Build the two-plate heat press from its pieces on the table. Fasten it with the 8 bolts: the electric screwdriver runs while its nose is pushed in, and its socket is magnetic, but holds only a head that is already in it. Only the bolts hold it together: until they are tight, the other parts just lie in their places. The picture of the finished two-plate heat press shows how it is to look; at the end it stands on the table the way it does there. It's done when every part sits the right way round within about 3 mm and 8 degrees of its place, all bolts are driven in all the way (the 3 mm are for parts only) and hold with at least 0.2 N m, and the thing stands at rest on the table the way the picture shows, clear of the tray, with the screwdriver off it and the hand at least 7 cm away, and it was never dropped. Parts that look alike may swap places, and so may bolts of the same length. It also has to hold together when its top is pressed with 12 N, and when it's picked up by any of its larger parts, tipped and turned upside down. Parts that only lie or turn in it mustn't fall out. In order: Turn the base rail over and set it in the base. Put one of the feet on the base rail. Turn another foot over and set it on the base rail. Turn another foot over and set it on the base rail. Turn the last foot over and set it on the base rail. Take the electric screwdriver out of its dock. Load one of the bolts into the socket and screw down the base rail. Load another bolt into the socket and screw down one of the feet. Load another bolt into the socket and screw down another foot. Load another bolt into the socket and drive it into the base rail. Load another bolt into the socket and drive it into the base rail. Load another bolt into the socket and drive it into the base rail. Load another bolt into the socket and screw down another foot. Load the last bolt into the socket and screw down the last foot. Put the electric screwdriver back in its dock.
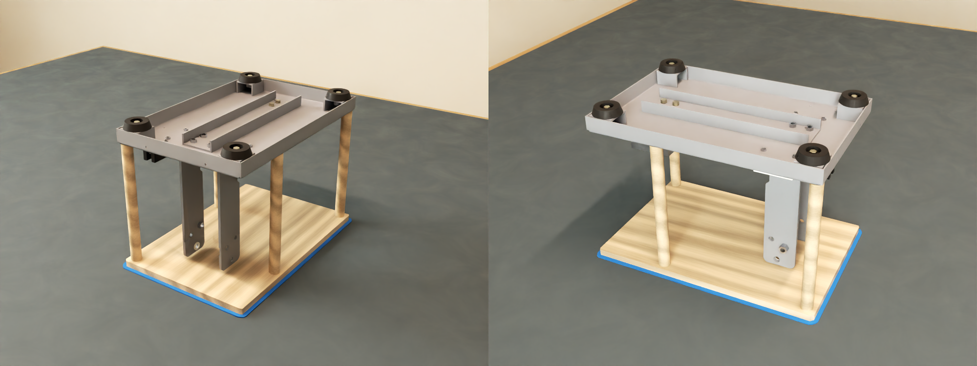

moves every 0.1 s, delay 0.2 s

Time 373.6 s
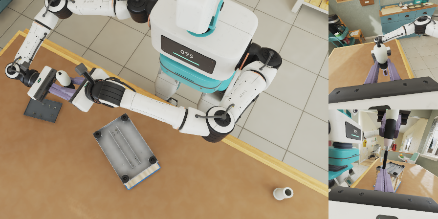C571 R423754348591509459459500409001e402725433 L418724349432562538549501587029e537698306

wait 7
R500500500500500500515
R500500500500500500510
hold
hold
hold
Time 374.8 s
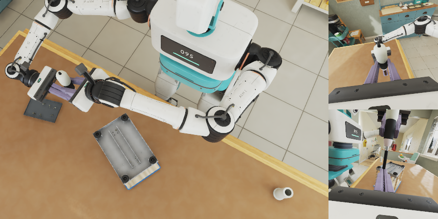C571 R423754348591509459459500409016e402725433 L418724349432562538549501587029e537698306

hold
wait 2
R500502500 L500497500
R500505501 L500495500
R499512501501499503500 L504491499
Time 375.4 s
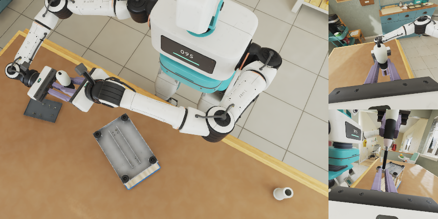C571 R423754348591509459459500409011e402725432 L418724349432562538549501587029e537697307

R497521501503497508500 L509485498
R491530501506493516503 L518482494
R480537502509490525500e498492472 L530482491
R468539503510488531500 L541487487
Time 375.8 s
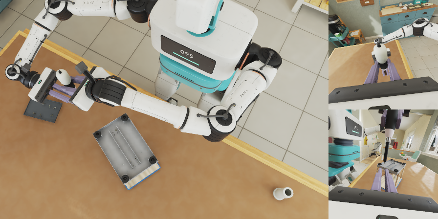C571 R421763348591522465464499407011e402726428 L422718348432562538549501587029e540695305

R457536505509486535497 L547494486
R449531505508485537500 L548505486
R444526504506486536500 L547515485
R444525503504486536500 L544524488e544514484
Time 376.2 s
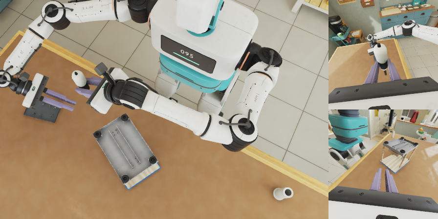C571 R406777350577561484481499402014e402720413 L439715342431562538549501587029e558694295

R446527502502486538500e500481499 L538531493
R451530502500486538500 L528533496e529517491
R460531501498486535500e497490520 L515529497
R472531500498489527500 L505524498
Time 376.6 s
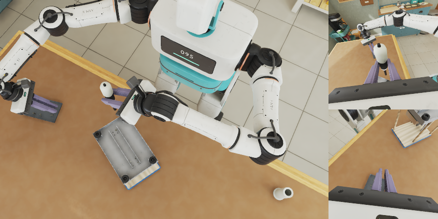C571 R380791351530596501505499400010e403714410 L458727338431562538549501587029e575700289

R485525498497493517500 L501512499
R494520499498497509500 L501506500
R497512500499499504500
R499506500
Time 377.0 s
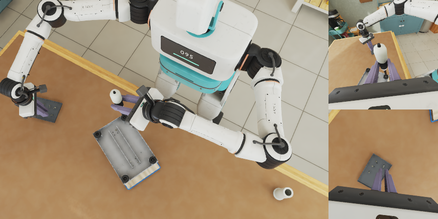C571 R372801351502600500517500401010e402714415 L459735337432562538549501587029e576704289

hold
hold
hold
hold
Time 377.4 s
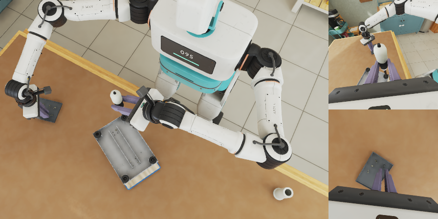C571 R371804351500600500517500402010e402715416 L459735337432562538549501587029e576704289

hold
R500500500
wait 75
R501501500 L500501499
R502503500 L501502498
R503505500 L501504498
R504507500 L501504498
R503507501 L501504499
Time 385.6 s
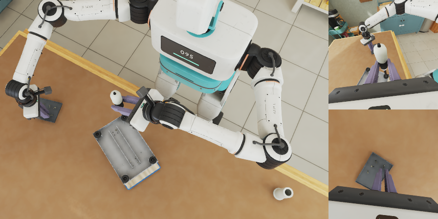C571 R372805351500600500517500401010e402715416 L459735336432562538549501587029e577705288

R501507501 L500504499
R500505500 L500504500
R500503499500499500497 L500504500
L501503500
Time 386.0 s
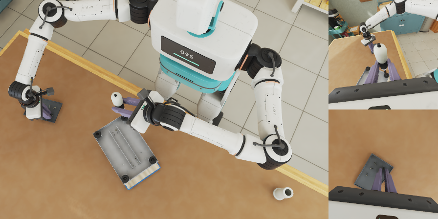C571 R373808352500600500517500401010e402716415 L459737336432562538549501587029e577706288

R500500500500500500500 L501502500
hold
R500501501 L500499500
hold
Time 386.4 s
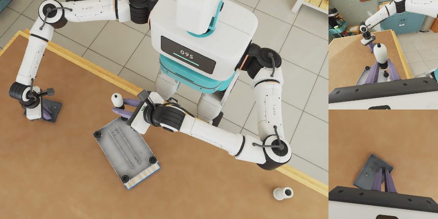C571 R373808351500600500518500402004e402716415 L459739336432562538549501587029e577707288

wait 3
R501500500
R502500500
R503500500 L500499501
R502500501
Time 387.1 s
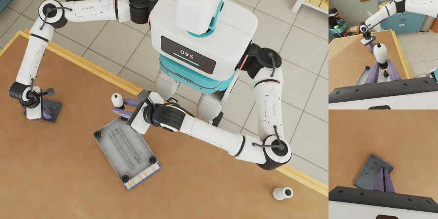C571 R373808351500600500518500402004e402716415 L459739336432562538549501587029e577707288

R501500501
hold
hold
R500500500500500500495
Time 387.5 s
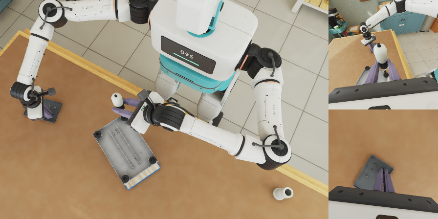C571 R374808352500600500518500402004e402716416 L459739336432562538549501587029e577707288

hold
hold
hold
hold
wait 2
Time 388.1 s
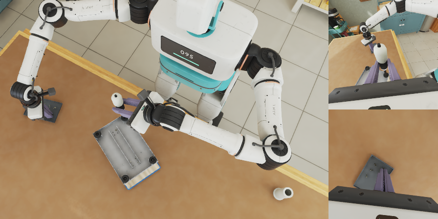C571 R374808352500600500518500402001e402716416 L459739336432562538549501587029e577707288

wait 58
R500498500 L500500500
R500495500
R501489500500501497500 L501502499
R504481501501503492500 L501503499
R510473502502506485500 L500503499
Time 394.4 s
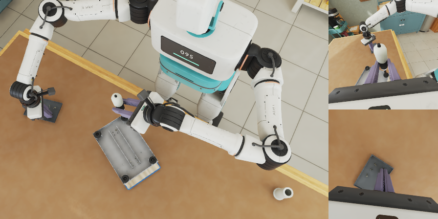C571 R374806352502600500517500401001e402716416 L459739336432562538550501587029e577707288

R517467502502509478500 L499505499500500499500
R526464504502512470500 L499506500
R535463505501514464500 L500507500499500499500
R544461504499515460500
